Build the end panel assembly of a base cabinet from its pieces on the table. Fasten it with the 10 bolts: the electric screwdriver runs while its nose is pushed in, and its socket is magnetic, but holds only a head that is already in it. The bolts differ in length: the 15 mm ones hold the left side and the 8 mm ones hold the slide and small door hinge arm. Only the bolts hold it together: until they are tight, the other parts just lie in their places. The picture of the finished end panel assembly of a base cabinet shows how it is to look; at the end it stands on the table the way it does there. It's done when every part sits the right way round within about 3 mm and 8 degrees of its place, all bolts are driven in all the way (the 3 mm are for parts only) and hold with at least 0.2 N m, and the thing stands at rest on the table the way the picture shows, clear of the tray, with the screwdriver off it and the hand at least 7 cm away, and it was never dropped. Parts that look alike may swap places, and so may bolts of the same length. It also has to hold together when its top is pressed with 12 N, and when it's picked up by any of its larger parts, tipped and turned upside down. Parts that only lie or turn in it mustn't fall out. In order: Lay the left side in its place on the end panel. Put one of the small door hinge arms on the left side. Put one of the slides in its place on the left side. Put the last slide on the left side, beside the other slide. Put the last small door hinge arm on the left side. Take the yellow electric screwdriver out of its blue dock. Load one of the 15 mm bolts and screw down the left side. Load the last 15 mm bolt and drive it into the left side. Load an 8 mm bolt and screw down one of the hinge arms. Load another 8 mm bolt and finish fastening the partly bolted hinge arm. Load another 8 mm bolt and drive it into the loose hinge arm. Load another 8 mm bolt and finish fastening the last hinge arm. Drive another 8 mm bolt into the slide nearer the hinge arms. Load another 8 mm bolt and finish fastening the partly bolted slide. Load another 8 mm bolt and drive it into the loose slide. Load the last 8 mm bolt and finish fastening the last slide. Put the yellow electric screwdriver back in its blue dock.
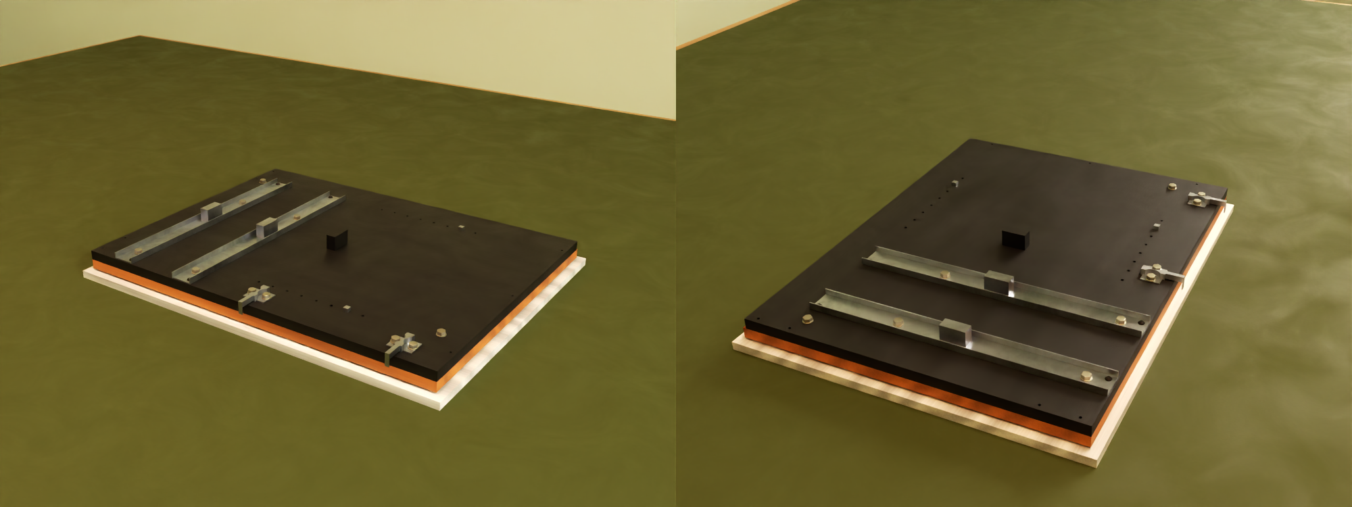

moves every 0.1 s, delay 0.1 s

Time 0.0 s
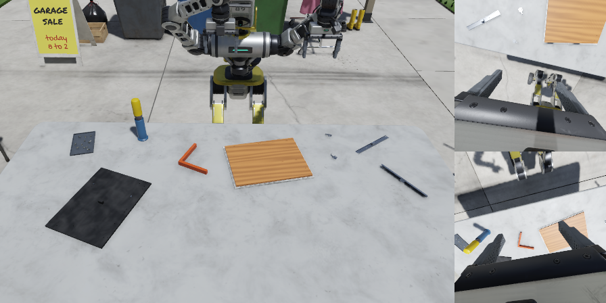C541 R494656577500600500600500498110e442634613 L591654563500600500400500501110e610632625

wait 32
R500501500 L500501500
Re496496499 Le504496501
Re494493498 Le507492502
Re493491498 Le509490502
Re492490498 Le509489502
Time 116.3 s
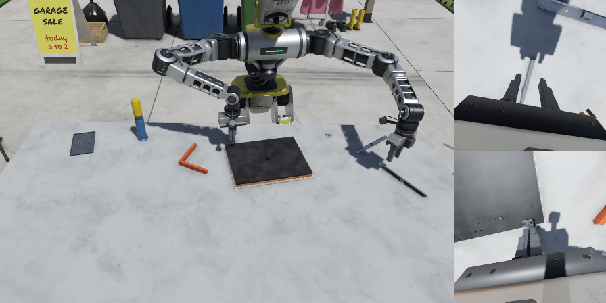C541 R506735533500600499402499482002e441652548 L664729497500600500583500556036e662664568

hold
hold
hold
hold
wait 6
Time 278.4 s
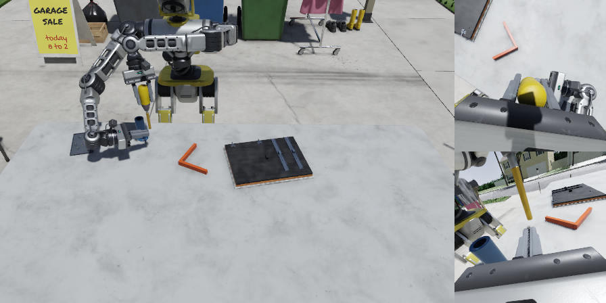C541 R421721528590515541542502409002e356691573 L423683524515593466409500458038e485636559

R505500499499500500500
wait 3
R500500500
hold
hold
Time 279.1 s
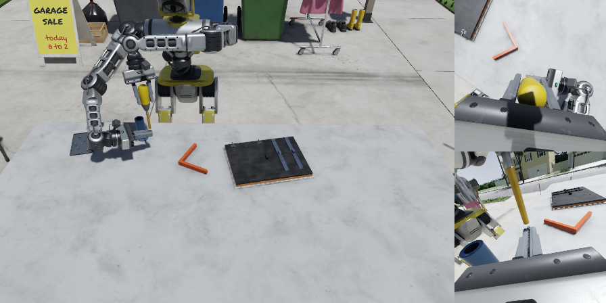C541 R423721528590515541542500409002e358692572 L423682524515593466409500458038e485636560

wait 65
L500500501
L501502501
R500499500 L502505500
L502505500
L501505500
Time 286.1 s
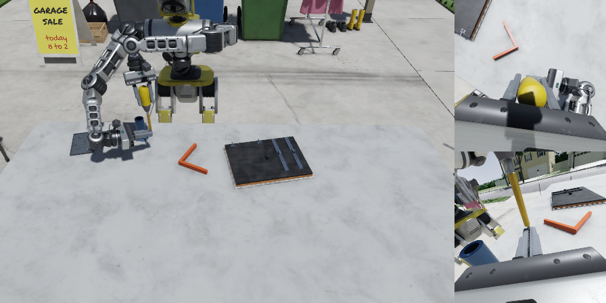C541 R423721527590515541542500409002e358692572 L424684524515593466409500458038e486637559

L501504500
L501504500
L501505500
L501506500
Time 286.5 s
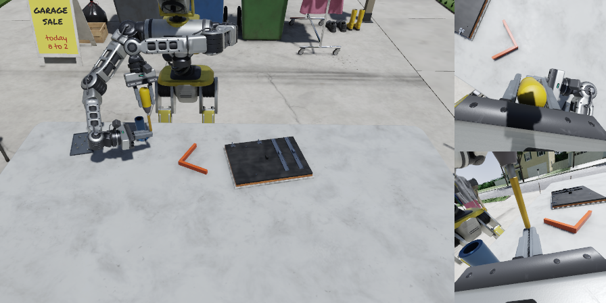C541 R423721528590516541542500409002e358692572 L424686524515593466409499458038e486637559

L501506499
L500506499
hold
hold
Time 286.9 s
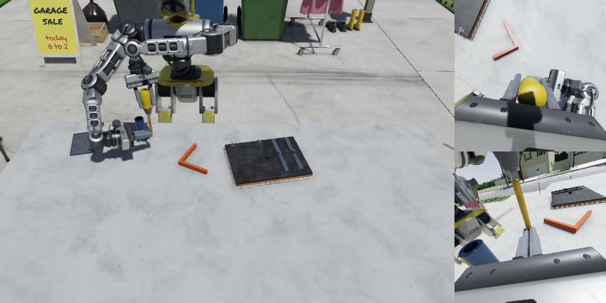C541 R423721527590516541541500409002e357692572 L424687524516593467409500458038e486638559

hold
hold
hold
L500503500
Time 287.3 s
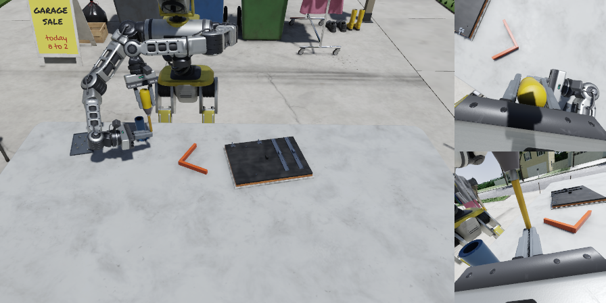C541 R423721527590516541541500409002e357692572 L424687524516593466409500458038e486638559

hold
hold
hold
hold
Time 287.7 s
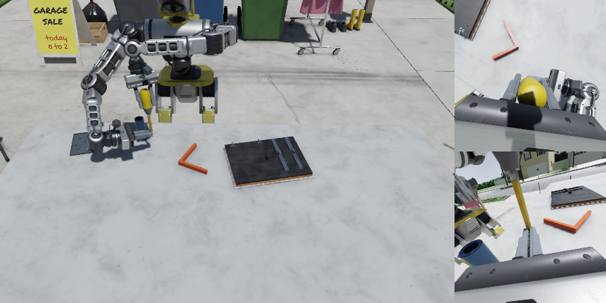C541 R423721527590516541541500409002e357692572 L424687524516593466409500458038e486638559

hold
R500498501500499499514
L499503500
R501498500 L498504501
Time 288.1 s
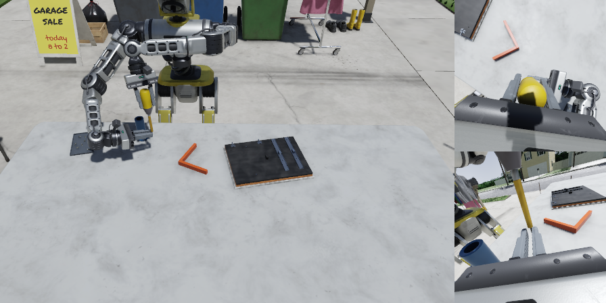C541 R423721528590516541542500409014e357692572 L424687524517592466409501458037e486638559

L498502501
hold
L500497500
L500496501
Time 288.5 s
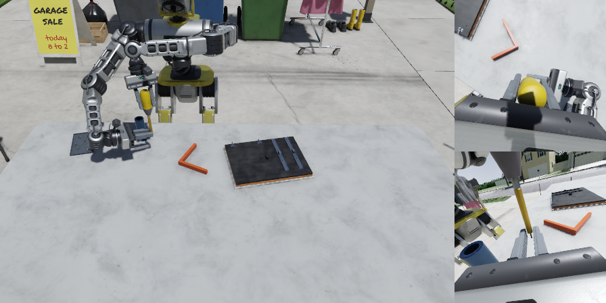C541 R423720527590515541542500409014e358691572 L424688524515593466409500458038e486638559

R498502500 L500494500
R497501499 L500492500
R491499496 L508488500500499500500
R481496493501501501496 L520483500500498500500
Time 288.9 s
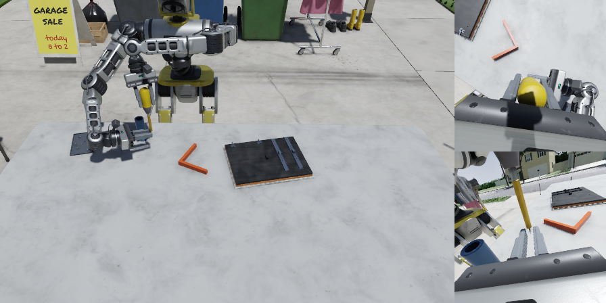C541 R422721527590515542542500409014e358692572 L424685524515593466409500458038e486637559

R476497494504502507500 L531481498500496500500
R475500499509503514500 L538481498500495500500
R474502504514505521500 L545483497500494499500e539488503
R474502509517508527500 L552486495500494499500e544486506
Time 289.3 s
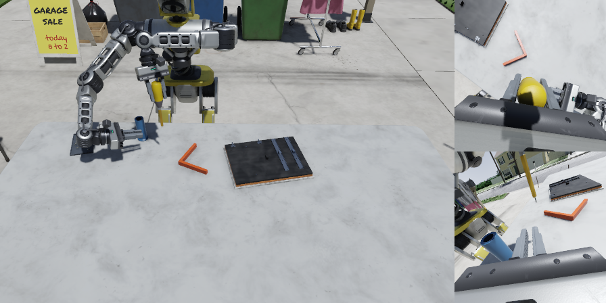C541 R412720525588525540538515408010e355688572 L439678524517593467412500453038e497633559

R472503511519512531500 L554490494500494500500
R470504510520516533500 L551495495500494500500
R469506509519518532500e474473515 L549501496500493499500
R469507510517519530500 L550506496500493499500
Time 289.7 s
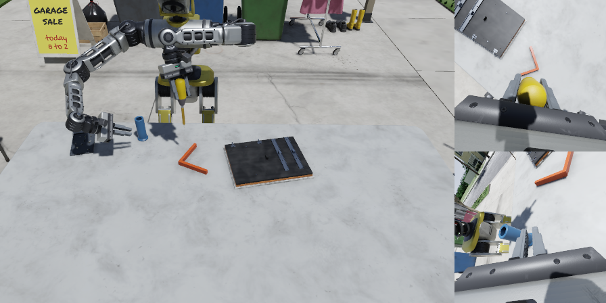C541 R399722529577554535503551414010e341679578 L462675521521593468417500445038e517630561

R469508510515521529500 L551510496501494500500
R469508510513523528500 L549513497501494500500
R469508510511525527500 L547518497500494500500
R470508511509526527500 L548524497500494500500
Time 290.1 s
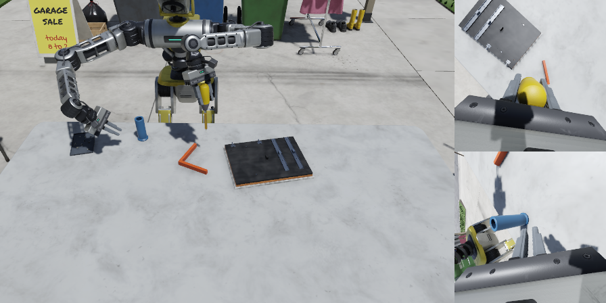C541 R386725534558577526452558434010e331669585 L484680520524593471422500437038e534634566

R469508510507529527500 L548528497500494500500e532514517
R467508509506531526500 L545530498500494500500
R466509509504532525500 L533527499500496499500
R468509509501532523500 L519524500500498499500
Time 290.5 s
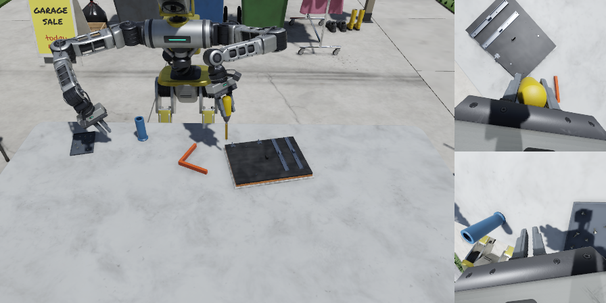C541 R369730538528595513408530476010e324662595 L505694519526593473428500430038e550642575

R469508510498531521500 L507516500500499500500
R468507510496530519500 L502508500
R470507509496523514500
R474508509498513508500
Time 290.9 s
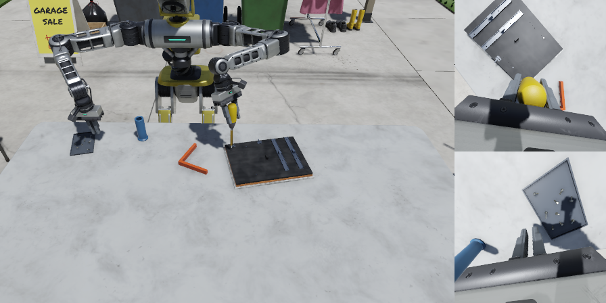C541 R356733542503600501402503517010e320661603 L507699519527593473429500430038e552645575

R482506507499506504500
R490503504
R496501502
hold
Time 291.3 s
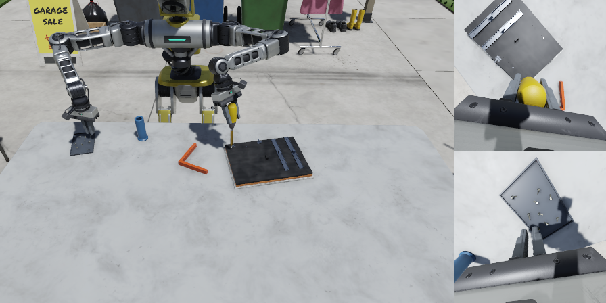C541 R350735544500600500403500522010e319661607 L507699519527593473429500429038e552645575

hold
hold
hold
hold
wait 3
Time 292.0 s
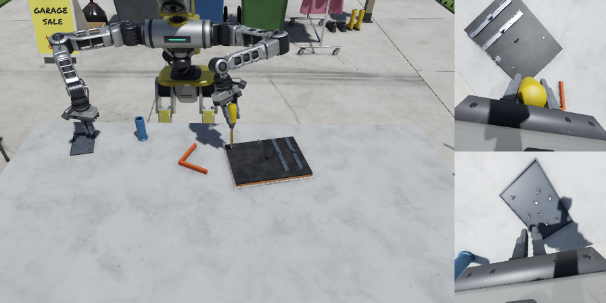C541 R350735544500600500402500522010e319661607 L507699519527593473429500430038e552645575

hold
hold
hold
hold
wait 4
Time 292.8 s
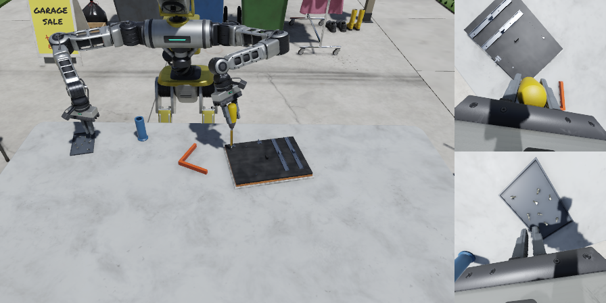C541 R350735544500600500402500522010e319661607 L507699519527593473429500430038e552645575

hold
hold
hold
hold
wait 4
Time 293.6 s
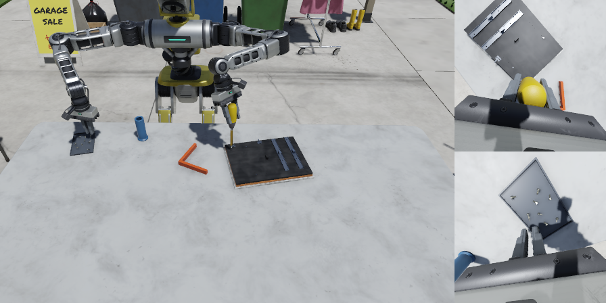C541 R350735544500600500402500522010e319661607 L507699519527593473429500430038e552645575

hold
hold
hold
hold
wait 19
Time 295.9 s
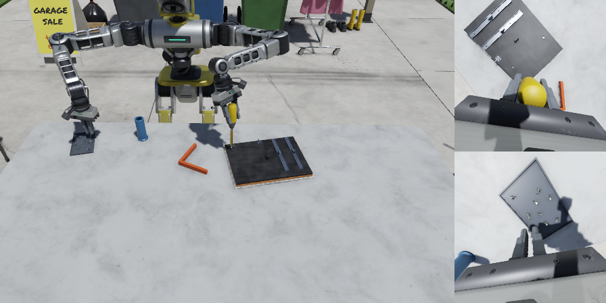C541 R350735544500600500402500522010e319661607 L507699519527593473429500430038e552645575

hold
hold
hold
hold
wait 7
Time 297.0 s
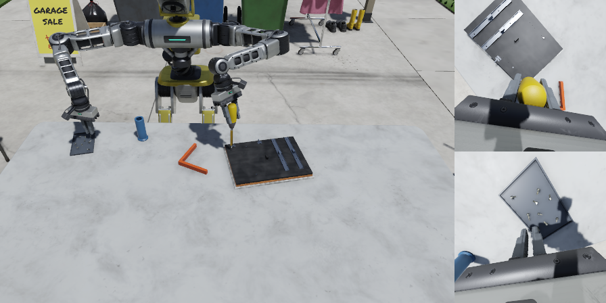C541 R350735544500600500402500522010e319661607 L507699519527593473429500430038e552645575

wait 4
L500500501
L499501501
L498503500
L498504500
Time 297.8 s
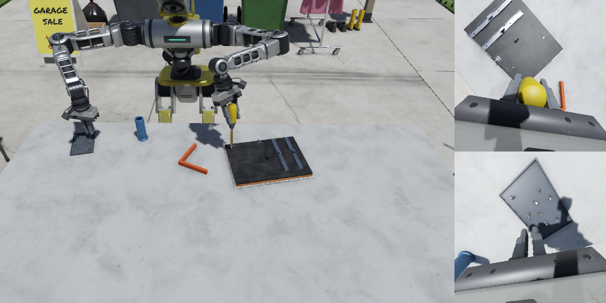C541 R350735544500600500402500522010e319661607 L507700519527593473429500429038e552645575

L499505500
L500505501
L500504501
L500502501
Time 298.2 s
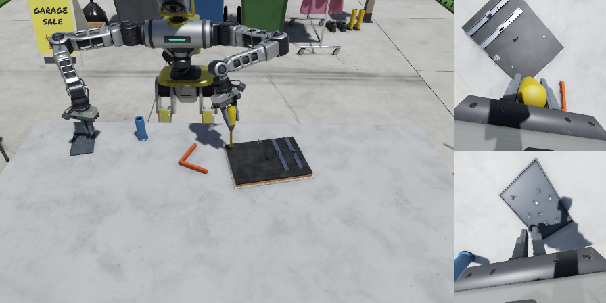C541 R350735544500600500402500522010e319661607 L507702519527593473429500429038e551646575

hold
hold
hold
hold
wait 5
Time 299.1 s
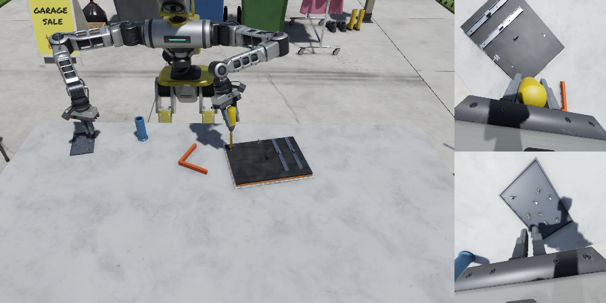C541 R350735544500600500402500522010e319661607 L507703519527593473429500429038e552646575

hold
hold
hold
hold
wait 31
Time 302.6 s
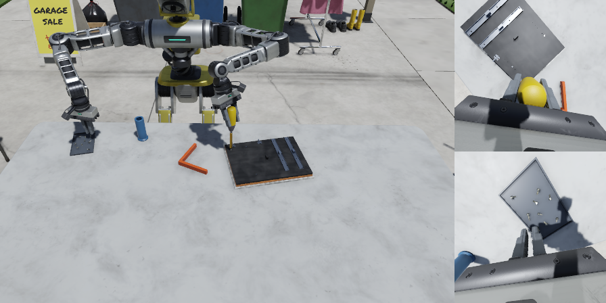C541 R350735544500600500402500522010e319661607 L507703519527593473429500429038e552646575

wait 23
R500501500
R500502499500501500500 L499500500
R499504498 L499501500
R498509495500502500500 L500502500
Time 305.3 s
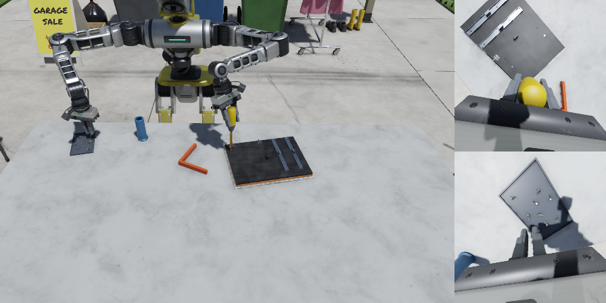C541 R350736544500600500403500523010e319661606 L507703519527593473429500430038e551646575

R498515492500503500500 L500502501
R498515493e503501490 L500503501
R498512496500501500500 L500504501e500500500
R499506498 L500503501
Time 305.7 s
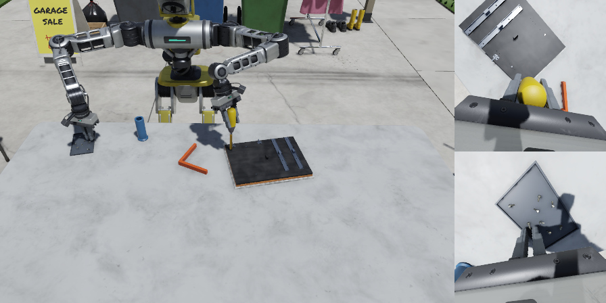C541 R349742541500600501403499526010e321662603 L507705519527593473429500430038e552647575

R500504500 L500503501
L500504501
R501501500 L500505501
hold
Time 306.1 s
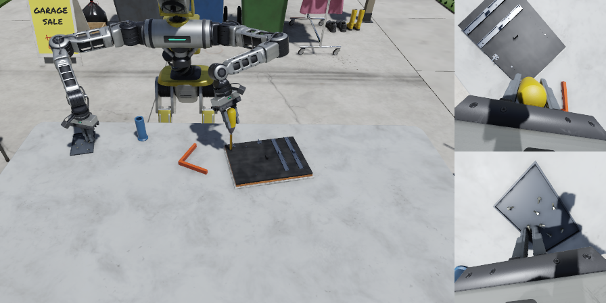C541 R349743541500600500403500526010e321662602 L507706519527592473429500430038e552647575

hold
R500500500500500500503
R500500500500500500503
R500500500500500500494 L500504501
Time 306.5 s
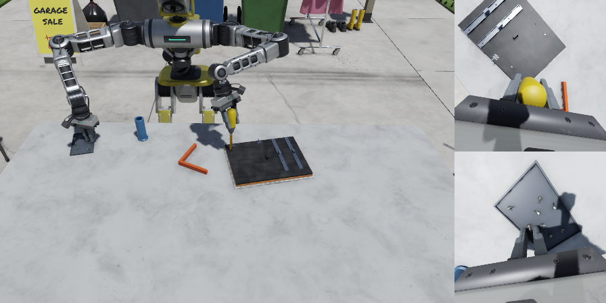C541 R349743541500600500403500526013e321662602 L507706519527592473429500430038e552647575

hold
hold
hold
hold
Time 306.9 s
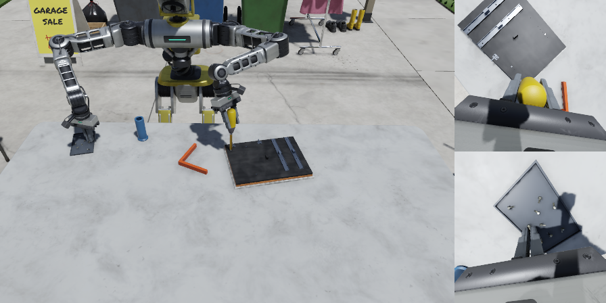C541 R349743541500600500403500526004e321662602 L507706519527592472429500430038e552647575

hold
R499500499
R499500497 L501503500
R499500496
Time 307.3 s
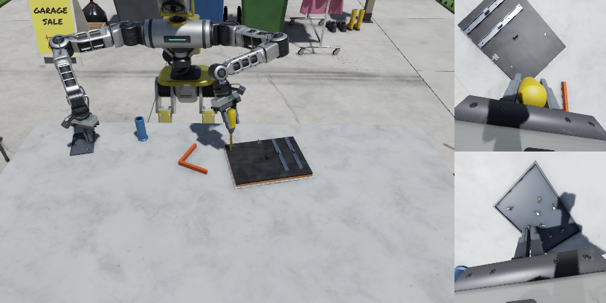C541 R349743541500600500403500526004e321662602 L507706519527592473429500430038e552647575

R499501496
R499502497
R499502497 L501503501
R500502497
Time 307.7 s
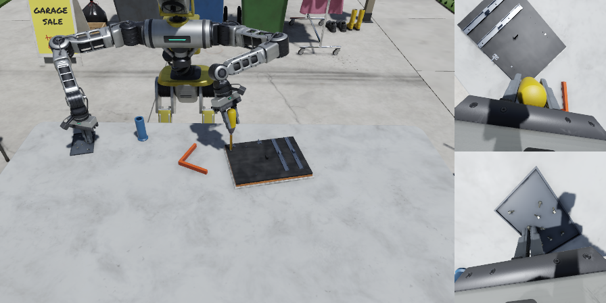C541 R349744539500600500403500526004e322662601 L507706519526593473429500430038e552647575

R500501497 L500504501
R499501498
R499501499
R500501499
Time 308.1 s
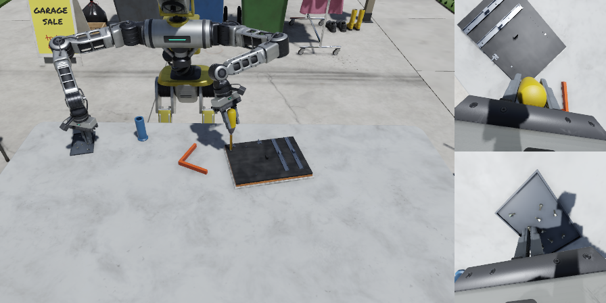C541 R348744538500600500403500526004e322662600 L507706519527592473429499429038e552647575

hold
L500504501
R499501499500500500495
hold
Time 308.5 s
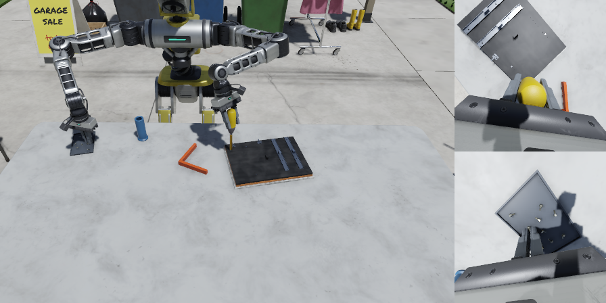C541 R348744538500600500403500526002e322662600 L507706519527592472429499429038e552647575

L500503500
R500501500
hold
hold
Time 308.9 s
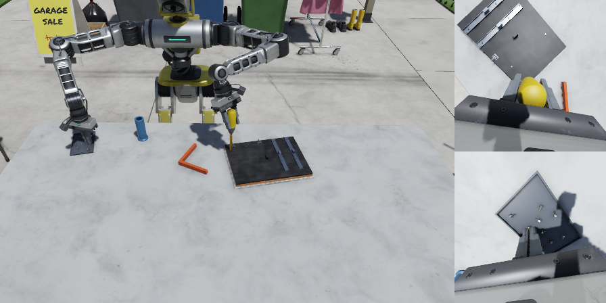C541 R348744538500600500403500526002e322662599 L507706519527592473429500429038e552647575

hold
hold
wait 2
L501504501
hold
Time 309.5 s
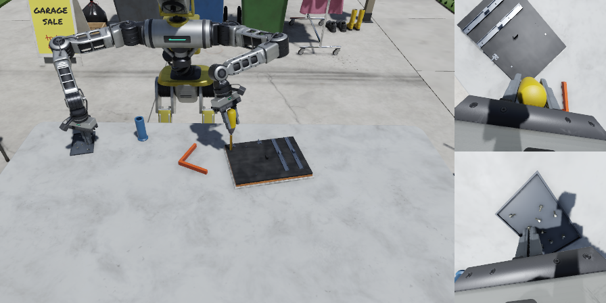C541 R348744538500600500403500526002e322662599 L507706519527592473429500430038e552647575

L500504501
L500504501
hold
hold
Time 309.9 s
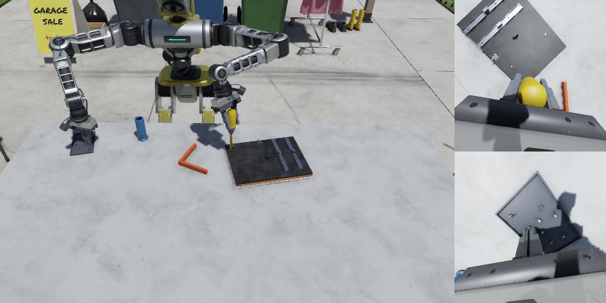C541 R348744538500600500403500526002e322662599 L507706519527592472429499429038e552647575

hold
hold
L501504500
hold
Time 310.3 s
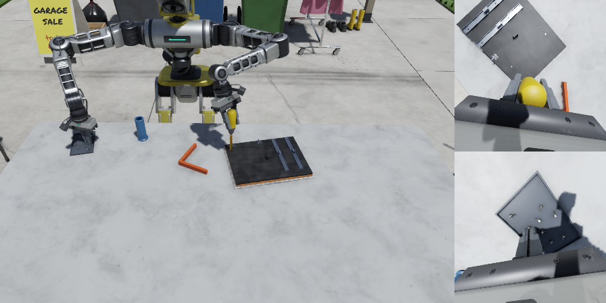C541 R348744538500600500403500526002e322662599 L507707519527592472429499430038e552647575

hold
hold
hold
hold
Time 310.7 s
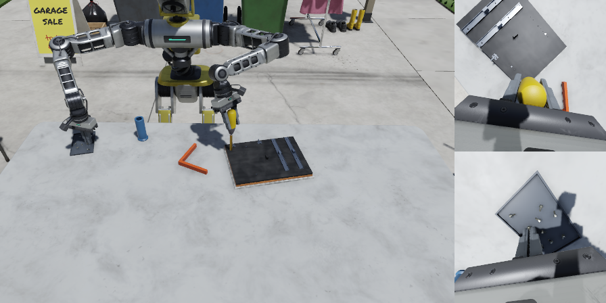C541 R348744538500600500403500526002e322662599 L507707519526593473429499430038e552648575

hold
hold
L500503500
hold
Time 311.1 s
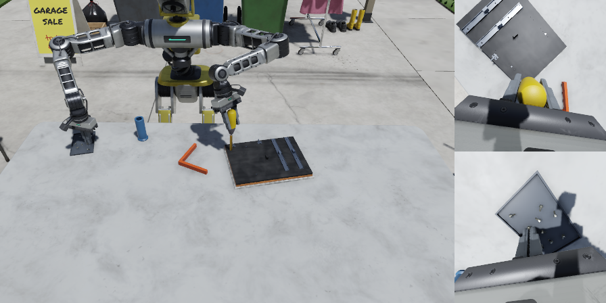C541 R348744538500600500403500526002e322662599 L507707519526593473429499430038e552648575

hold
hold
hold
hold
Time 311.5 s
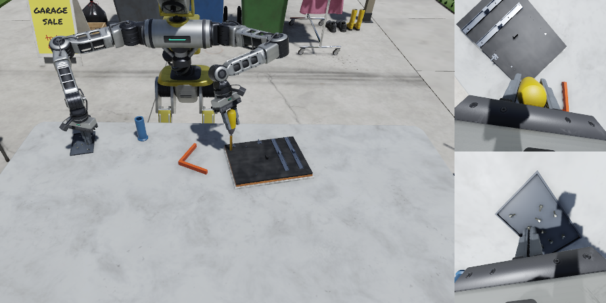C541 R348744538500600500403500526002e322662599 L507707519526593473429500430038e552648575

hold
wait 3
L500504500
hold
L500504500
